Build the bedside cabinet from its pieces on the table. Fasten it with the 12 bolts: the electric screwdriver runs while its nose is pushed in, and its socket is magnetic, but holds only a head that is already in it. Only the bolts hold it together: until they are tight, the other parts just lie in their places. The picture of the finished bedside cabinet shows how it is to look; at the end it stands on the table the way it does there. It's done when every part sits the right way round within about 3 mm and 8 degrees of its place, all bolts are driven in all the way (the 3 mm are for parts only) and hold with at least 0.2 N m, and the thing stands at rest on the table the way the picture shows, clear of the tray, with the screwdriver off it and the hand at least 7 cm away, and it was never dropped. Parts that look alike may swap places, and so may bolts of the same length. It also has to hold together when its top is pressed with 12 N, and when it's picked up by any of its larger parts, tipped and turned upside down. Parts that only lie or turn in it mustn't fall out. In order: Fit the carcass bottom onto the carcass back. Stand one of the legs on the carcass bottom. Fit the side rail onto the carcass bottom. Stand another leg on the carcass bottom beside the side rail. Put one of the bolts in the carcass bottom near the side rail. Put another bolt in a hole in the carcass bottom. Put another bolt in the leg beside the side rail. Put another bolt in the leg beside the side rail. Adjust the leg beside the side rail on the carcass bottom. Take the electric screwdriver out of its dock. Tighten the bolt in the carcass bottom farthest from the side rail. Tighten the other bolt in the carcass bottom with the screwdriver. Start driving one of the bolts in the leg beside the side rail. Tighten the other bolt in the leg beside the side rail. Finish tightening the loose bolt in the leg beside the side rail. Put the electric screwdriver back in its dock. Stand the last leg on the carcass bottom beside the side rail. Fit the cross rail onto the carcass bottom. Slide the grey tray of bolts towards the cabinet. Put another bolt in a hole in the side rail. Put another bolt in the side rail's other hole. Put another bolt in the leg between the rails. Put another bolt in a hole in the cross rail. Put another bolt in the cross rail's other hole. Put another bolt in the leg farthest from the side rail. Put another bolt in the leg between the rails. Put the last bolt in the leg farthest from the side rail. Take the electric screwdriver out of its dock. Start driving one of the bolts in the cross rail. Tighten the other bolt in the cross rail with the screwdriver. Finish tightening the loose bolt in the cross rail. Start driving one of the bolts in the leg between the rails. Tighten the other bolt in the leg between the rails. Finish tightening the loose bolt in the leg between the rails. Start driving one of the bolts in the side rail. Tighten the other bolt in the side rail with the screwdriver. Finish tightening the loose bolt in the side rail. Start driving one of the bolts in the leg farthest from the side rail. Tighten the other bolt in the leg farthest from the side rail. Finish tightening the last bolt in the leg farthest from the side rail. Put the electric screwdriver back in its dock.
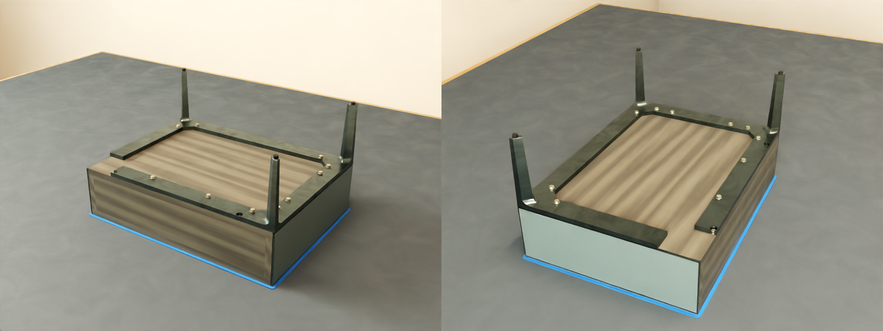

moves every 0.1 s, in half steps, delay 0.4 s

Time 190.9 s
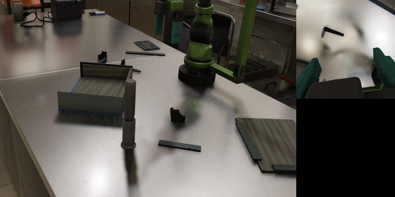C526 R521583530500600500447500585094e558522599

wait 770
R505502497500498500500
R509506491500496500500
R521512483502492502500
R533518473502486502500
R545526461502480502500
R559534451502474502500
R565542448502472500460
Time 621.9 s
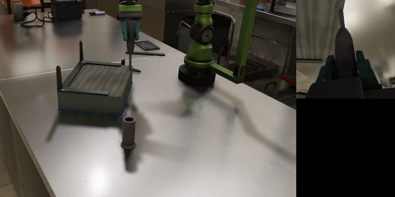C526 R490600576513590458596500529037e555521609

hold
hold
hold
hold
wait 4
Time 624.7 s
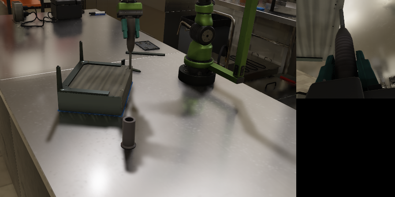C526 R490597575513590458596500529037e556521609

R422496520
R418498521
R417500523
R419498525
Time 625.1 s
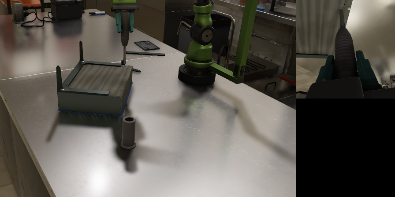C526 R482592577513590458596500529037e552522608

R419498525
R420498522
R428500519
R447500514
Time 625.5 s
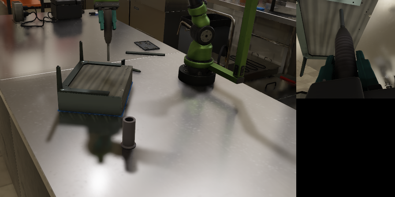C526 R465592582513590458596500529037e536527605

R466500509
R483500503
hold
R500498500
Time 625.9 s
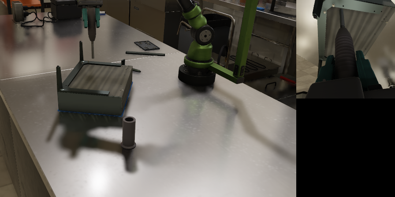C526 R449592587513590458596500529037e520536605

hold
hold
hold
hold
hold
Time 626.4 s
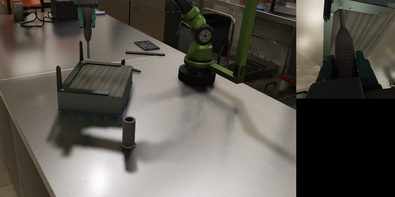C526 R445592587512590458596500529037e516539605

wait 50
R498504500
R498510500
R498512500
R500512500
R500512500
R500512500
R500516502
